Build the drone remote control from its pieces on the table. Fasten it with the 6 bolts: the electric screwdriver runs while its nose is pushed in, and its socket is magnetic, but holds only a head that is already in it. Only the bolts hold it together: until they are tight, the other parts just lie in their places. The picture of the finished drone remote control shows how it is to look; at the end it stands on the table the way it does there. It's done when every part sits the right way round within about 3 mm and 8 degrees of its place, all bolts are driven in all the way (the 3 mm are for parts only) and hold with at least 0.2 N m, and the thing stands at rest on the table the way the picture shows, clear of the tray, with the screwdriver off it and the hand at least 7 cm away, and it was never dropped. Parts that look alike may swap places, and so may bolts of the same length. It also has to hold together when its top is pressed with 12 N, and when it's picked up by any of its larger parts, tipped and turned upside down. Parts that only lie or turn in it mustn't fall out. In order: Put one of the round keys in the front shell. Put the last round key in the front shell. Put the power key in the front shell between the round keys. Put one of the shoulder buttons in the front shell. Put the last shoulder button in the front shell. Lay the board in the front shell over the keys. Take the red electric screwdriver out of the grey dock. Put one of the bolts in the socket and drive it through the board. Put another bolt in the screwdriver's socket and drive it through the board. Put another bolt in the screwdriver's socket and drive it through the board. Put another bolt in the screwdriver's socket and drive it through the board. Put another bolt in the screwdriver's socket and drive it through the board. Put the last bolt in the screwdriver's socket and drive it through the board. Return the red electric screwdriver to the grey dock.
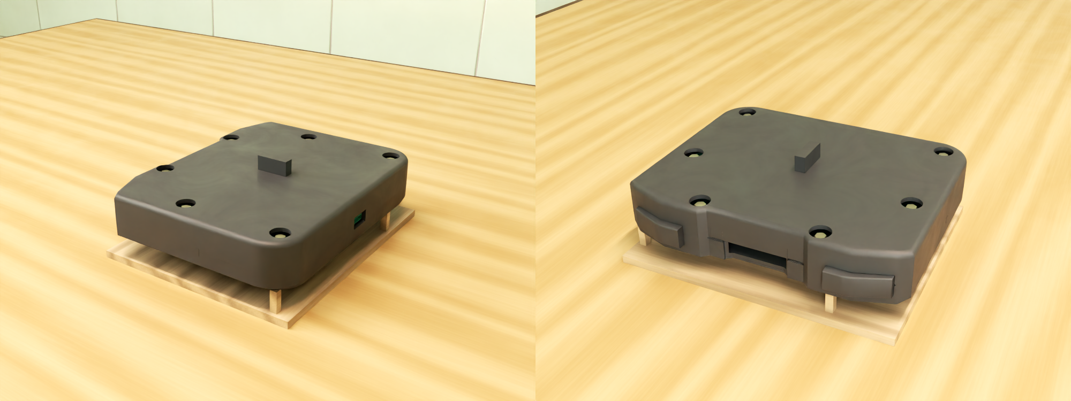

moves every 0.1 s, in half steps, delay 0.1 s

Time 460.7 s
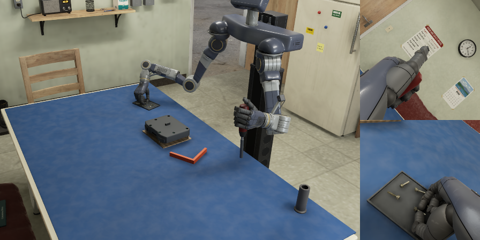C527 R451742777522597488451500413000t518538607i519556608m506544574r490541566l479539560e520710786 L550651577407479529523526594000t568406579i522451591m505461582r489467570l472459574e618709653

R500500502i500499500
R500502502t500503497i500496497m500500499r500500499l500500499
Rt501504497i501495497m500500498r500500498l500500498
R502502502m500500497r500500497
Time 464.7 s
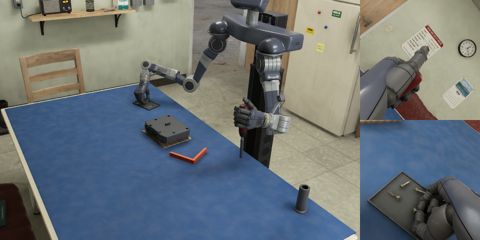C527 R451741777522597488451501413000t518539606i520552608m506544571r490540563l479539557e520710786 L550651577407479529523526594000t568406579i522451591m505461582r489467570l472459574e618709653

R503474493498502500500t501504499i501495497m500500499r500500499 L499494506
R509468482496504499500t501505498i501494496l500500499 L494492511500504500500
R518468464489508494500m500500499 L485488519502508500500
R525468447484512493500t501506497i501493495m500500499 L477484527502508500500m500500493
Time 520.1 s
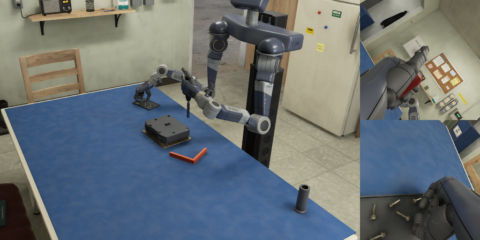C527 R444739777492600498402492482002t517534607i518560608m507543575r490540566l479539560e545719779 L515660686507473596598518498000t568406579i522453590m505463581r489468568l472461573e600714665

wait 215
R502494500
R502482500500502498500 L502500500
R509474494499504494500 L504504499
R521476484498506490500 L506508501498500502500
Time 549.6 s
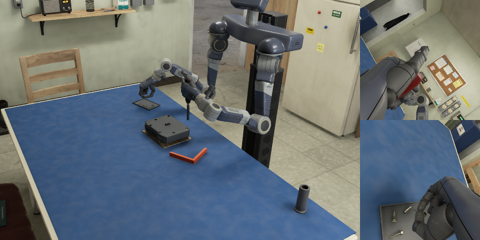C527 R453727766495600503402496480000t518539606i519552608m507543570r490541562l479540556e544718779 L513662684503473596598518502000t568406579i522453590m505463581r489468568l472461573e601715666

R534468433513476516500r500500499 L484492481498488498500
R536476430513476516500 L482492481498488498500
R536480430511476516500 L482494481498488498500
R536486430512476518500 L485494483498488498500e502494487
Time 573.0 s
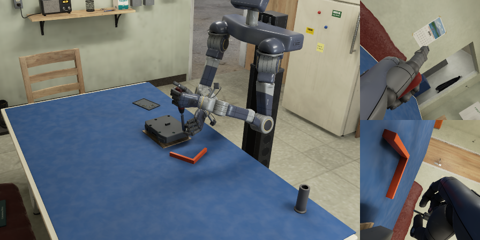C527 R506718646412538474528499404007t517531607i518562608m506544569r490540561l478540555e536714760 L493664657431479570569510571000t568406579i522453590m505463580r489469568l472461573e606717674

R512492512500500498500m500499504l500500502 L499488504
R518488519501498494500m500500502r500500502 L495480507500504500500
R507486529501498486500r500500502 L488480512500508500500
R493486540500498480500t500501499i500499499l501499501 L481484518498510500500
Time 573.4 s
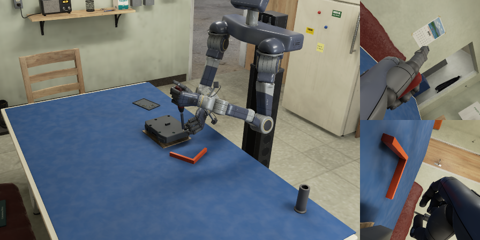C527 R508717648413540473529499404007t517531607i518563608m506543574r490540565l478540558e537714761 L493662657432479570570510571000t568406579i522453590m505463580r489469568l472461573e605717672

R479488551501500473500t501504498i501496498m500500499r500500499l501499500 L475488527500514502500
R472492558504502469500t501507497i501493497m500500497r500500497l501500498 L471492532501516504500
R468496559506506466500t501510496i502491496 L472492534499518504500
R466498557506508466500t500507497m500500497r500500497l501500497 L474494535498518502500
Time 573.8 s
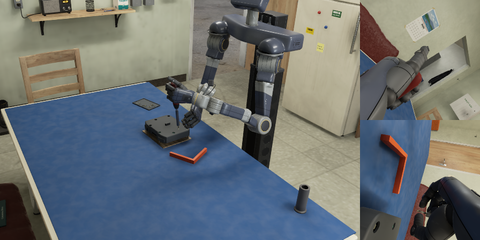C527 R505715658422557473529495404002t518535605i519559606m506544573r490540564l479539558e538716767 L488660662440477577577511563000t568406579i522453590m505463580r489469568l472461573e601715666

R465496553508512466500t499496503i499504503m500500502r500500502l500500502 L474496533500516502500
R464496549508516468500t499493503r500500502l500500502 L472496534501516504500
R466496545509520470500t499494503l500500503 L473498531498516502500e472486479
R468498545509522472500t500497501m500500502r500500502 L475500531498514502500
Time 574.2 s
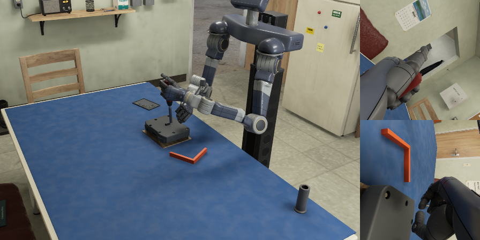C527 R498716670437576483519493402000t518536605i519558607m507543573r490540564l479539558e537716769 L482659670452475584584513553000t568406579i522453590m505463580r489469568l472461573e595712662

R471498542507524474500i500501500 L475500529498514502500
R471500542507524474500r500500501 L475500531498514502500
R471502540507526474500 L475500531498512502500
R470502536508528476500 L477500529498512502500
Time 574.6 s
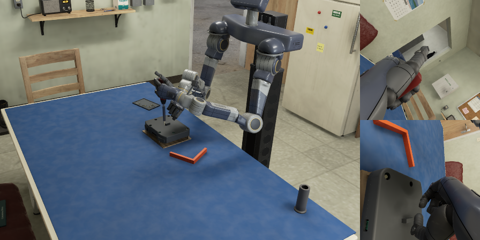C527 R492716680453588497501497400003t518533606i518560608m507543574r490540566l479539560e534715767 L476660676462474589589515543000t568406579i522453590m505463580r489469568l472461573e589710660

R472504534506528477500 L481500528498512502500
R472504534504528479500 L482502526498512502500
R472504534504528479500 L483504528498512500500
R471504532504530479500 L481502528498510500500e475484495
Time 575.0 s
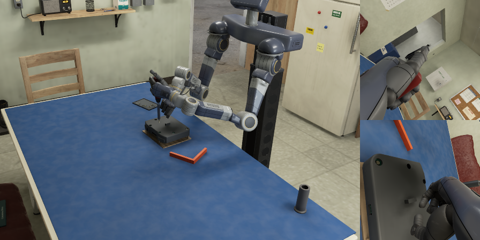C527 R486718688470595509480503402004t518533606i518561608m507543574r490540566l479539560e531713765 L472661682471473592592517534000t568406579i522453590m505463580r489469568l472461573e582707660

R473506529505530481500 L480504526498510502500r500499495
R475508529503530481500 L482508524498510502500
R477510529501530482500 L482508522498508502500
R480510526501528484500 L483506519498508500500
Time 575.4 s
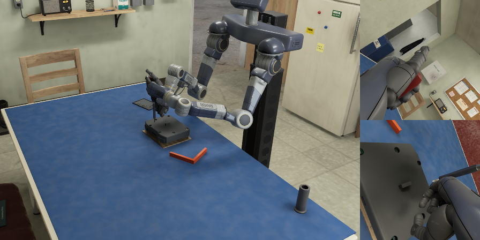C527 R480719695488598516459510409004t518533606i518561608m507543574r490540566l479539560e528712763 L468662688479473594595519526000t568406579i522453590m505463580r489469567l472461573e577704660

R486512521502524487500 L489508516498508500500
R489514516500518490500 L494510511
R494518511501512494500 L498516509498502500500
R497518507500508498500 L499516504498502500500
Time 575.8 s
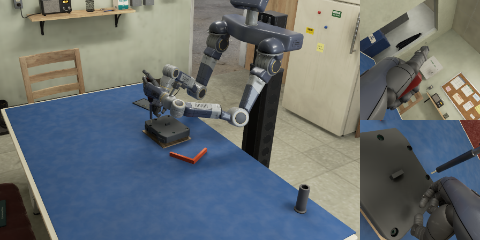C527 R477722700502599517445515418004t518533606i518561608m507543574r490540566l479539560e527712763 L465665691484473595596519521000t568406579i522453590m505463580r489469567l472461573e573703660

R500510502 L500508502
R502502502500500500500
hold
hold
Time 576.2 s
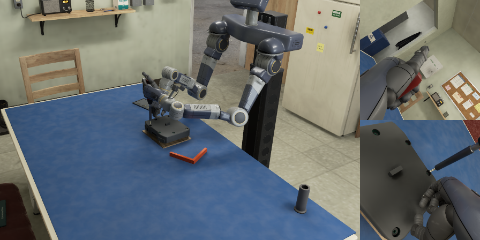C527 R477725700504598517442516420004t518533606i518561608m507543574r490540566l479539560e528712764 L464667691485474595596520520000t568406579i522453590m505463580r489469567l472461573e572703661

hold
hold
hold
hold
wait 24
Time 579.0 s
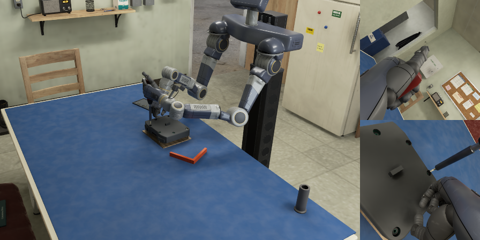C527 R477725700504598517442516420004t518533606i518561608m507543574r490540566l479539560e528712764 L464667691485474595596519520000t568406579i522453590m505463580r489469567l472461573e572703661

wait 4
L502500502
L500506502
L501512504
L501514504
L503512504
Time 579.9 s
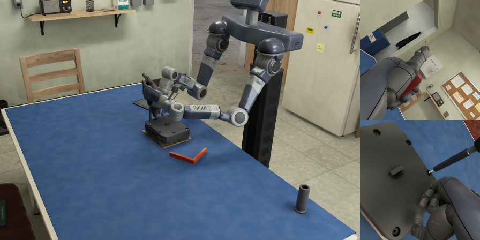C527 R477725700504598517442516420004t518533606i518561608m507543574r490540566l479539560e528712764 L464670692485474595596520520000t568406579i522453590m505463580r489469567l472461573e572703662

L503506504
hold
L503500504
L503502504
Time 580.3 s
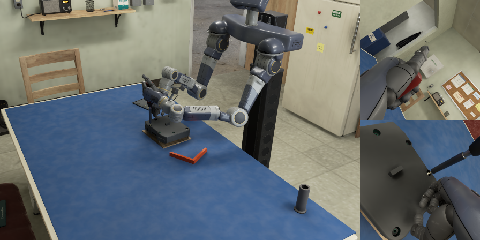C527 R477725700504598517442516420004t518533606i518561608m507543574r490540566l479539560e528712764 L464671692485474595596520520000t568406579i522453590m505464580r489469567l472461573e572703662

hold
hold
hold
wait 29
L504498501
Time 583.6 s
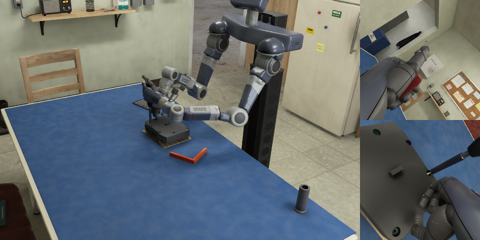C527 R477725700504598517442516420004t518533606i518561608m507543574r490540566l479539560e528712764 L464672692485474595596520520000t568406579i522453590m505464580r489469567l472461573e572703662

L504502501
L502508502
L500510502
L500508502
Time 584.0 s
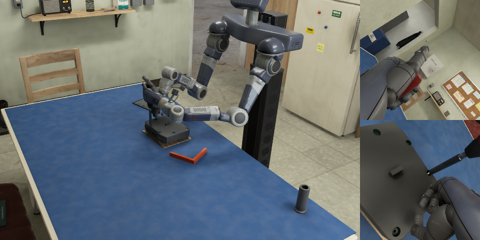C527 R477725700504598517442516420004t518533606i518561608m507543574r490540566l479539560e528712764 L464673692485474595596520520000t568406579i522453590m505464580r489469567l472461573e572704663

L502508502
L502508502
L502508502e497498494
L500510502
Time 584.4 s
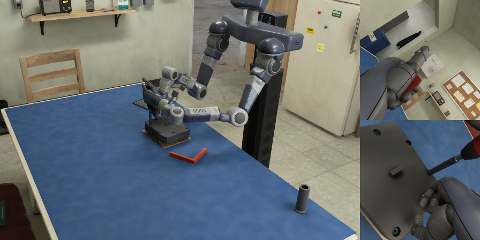C527 R477725700504598517442516420004t518533606i518561608m507543574r490540566l479539560e528712764 L464675692485474595596520520000t568406579i522453590m505464580r489469567l472461573e572704663

L500510500
hold
hold
L500508500
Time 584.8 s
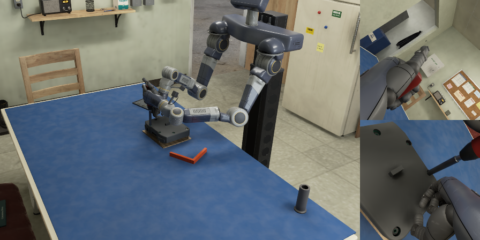C527 R477725700504598517442516420004t518533606i518561608m507543574r490540566l479539560e528712764 L464675692485475596596520520000t568406579i522453590m505464580r489469567l473461573e572703662

hold
L500508500
hold
L502508502
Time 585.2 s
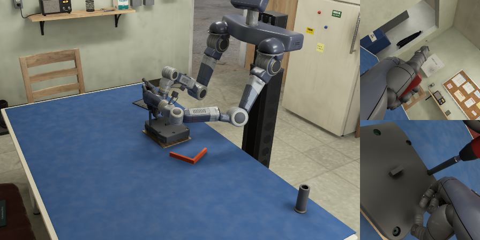C527 R477725700504598517442516420004t518533606i518561608m507543574r490540566l479539560e528712764 L464676692485475596596520520000t568406579i522453590m505464580r489469567l473461573e572703662

hold
hold
L502508500
hold
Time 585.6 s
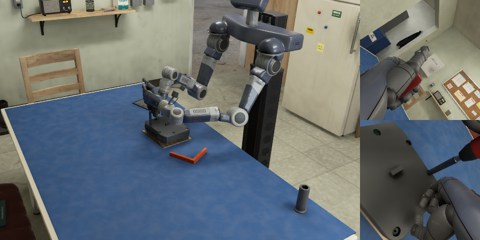C527 R477725700504598517442516420004t518533606i518561608m507543574r490540566l479539560e528712764 L464676692485475596596520520000t568406579i522453590m505464580r489469567l472461573e572704663

L502510500
hold
hold
L500508500
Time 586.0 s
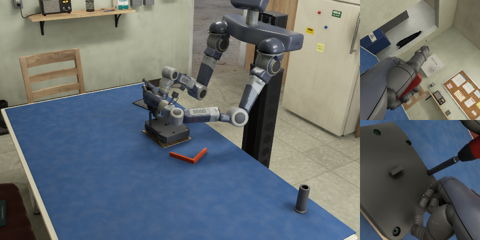C527 R477725700504598517442516420004t518533606i518561608m507543574r490540566l479539560e528712764 L464676692485475596596520520000t569406579i522453590m505464580r489469567l472461573e572704663

L500510500
hold
hold
L502508500
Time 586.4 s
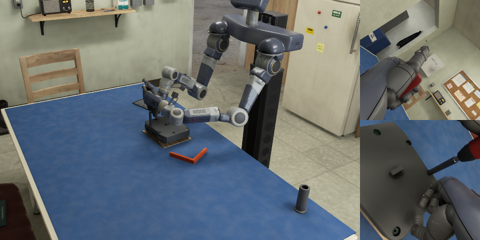C527 R477725700504598517442516420004t518533606i518561608m507543574r490540566l479539560e528712764 L464676692485475596596520520000t569406579i522453590m505464580r489469567l473461573e572704663

hold
L502508500
hold
hold
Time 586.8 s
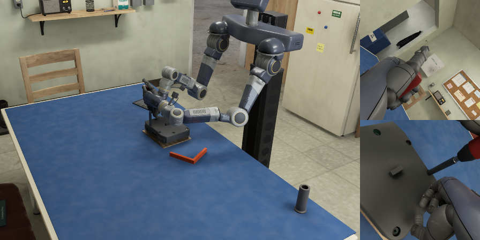C527 R477725700504598517442516420004t518533606i518561608m507543574r490540566l479539560e528712764 L464677692485475596596520520000t569406579i522453590m505464580r489469567l472461573e572704663

L502508500
hold
L500510500
hold
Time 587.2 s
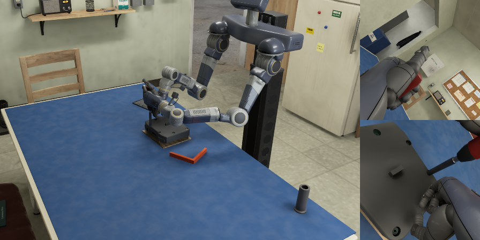C527 R477725700504598517442516420004t518533606i518561608m507543574r490540566l479539560e528712764 L464677692485475596596520520000t569406579i522453590m505464580r489469567l472461573e572704663

hold
Lr499499495
hold
hold
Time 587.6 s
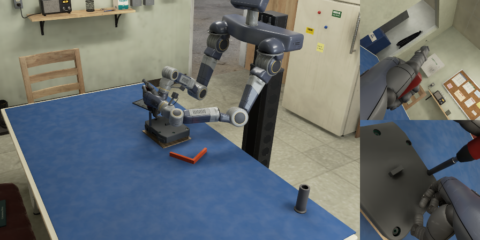C527 R477725700504598517442516420004t518533606i518561608m507543574r490540566l479539560e528712764 L464677692485475596596520520000t569406579i522453590m505464580r489469567l472461573e572704663

hold
hold
hold
hold
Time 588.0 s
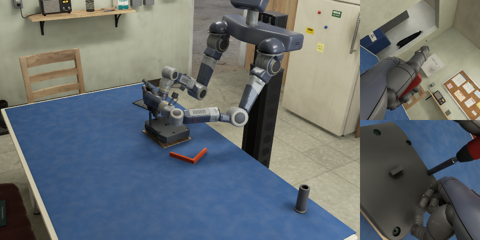C527 R477725700504598517442516420004t518533606i518561608m507543574r490540566l479539560e528712764 L464677692485475596596520520000t569406579i522453590m505463580r489469567l472461573e572704663

hold
hold
hold
hold
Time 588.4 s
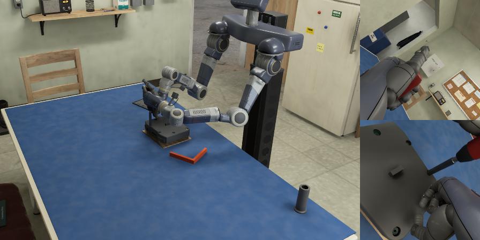C527 R477725700504598517442516420004t518533606i518561608m507543574r490540566l479539560e528712764 L464677692485475596596520520000t569406579i522453590m505464580r489469567l472461573e572704663

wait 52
R500502500
R500512502
R500518502 L502506500
R498516500 L502502500
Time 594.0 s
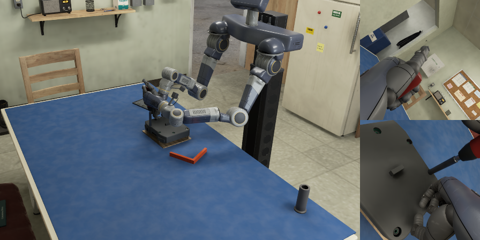C527 R477727701504598517442516420004t518533606i518560608m507543574r490540566l479539560e528713764 L464677692485475596596520520000t569406579i522453590m505464580r489469567l472461573e572704663

R500514500 L502498500502500500500
L500494500
R503512504i499503503 L500492502
Ri499504504 L500484502
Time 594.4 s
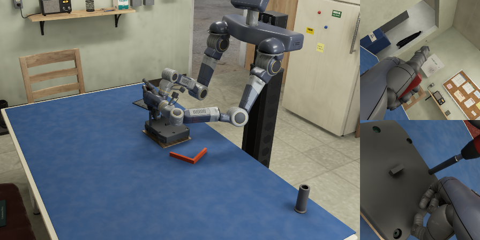C527 R476727700503599516442515420002t518533606i519558605m507543574r490540566l479539560e529713765 L464676692485474595596520520000t569406579i522453590m505464580r489469567l472461573e572704663

Ri499505504 L502476502r500499495
Ri498506504 L503472504i500502495
R503508506i498507505 L500480502
R503496507 L498480502
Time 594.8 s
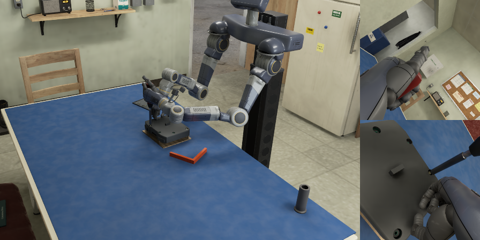C527 R476727700503599516442514420002t518533606i519558606m507543574r490540566l479539560e529713765 L464672692485473595596520520000t569406579i521453590m505464580r489470567l472461573e572703662

R500484522502498498500t500501499i499502502 L496478509
R493478550498494498500t500501500 L492472522
R489476573494490499500 L490468532
R486486586494488499500i500498499 L489468539498502500500
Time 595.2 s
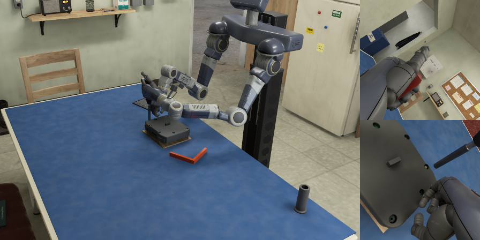C527 R475724707503599515445514418003t518534606i518561609m507543575r490540566l479539560e529713766 L462667695485473595596520520000t569406579i521453590m505464580r489470567l472461573e571703662

R482496591494488499500 L489470541
R480502591494486499500 L487472537e482486499
R480506591494486499500 L487472537
R477510594494488499500 L488472535
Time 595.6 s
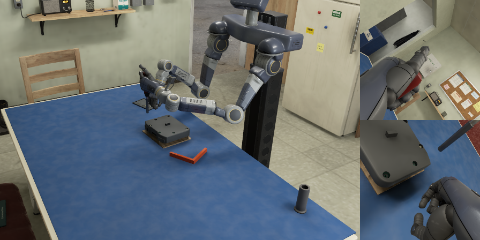C527 R471723727502599510454510412002t518534606i518560608m507543574r490540566l479539560e533716773 L459661703486474595596520519000t569406579i521453590m505464580r489470567l472461573e567701663

R477512594494488499500 L488474535
R478514590494486501500 L488474533498500498500
R481516585494486501500 L487474531
R483518583494486501500 L487474529
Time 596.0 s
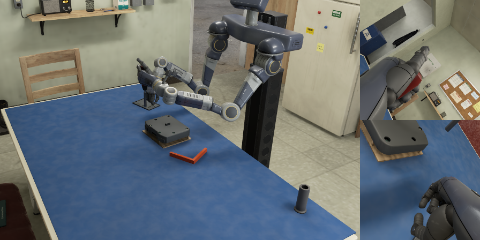C527 R466727747502600505462505407002t518534606i518560608m507543574r490540566l479539560e534716777 L456656711486474596596519519000t569406579i521453590m505464580r489470567l472461573e563698665

R483522583496488501500 L489476527498500500500
R484530578496488501500 L491478526
R489534563496490501500 L494480521
R493534540498494500500 L498486513
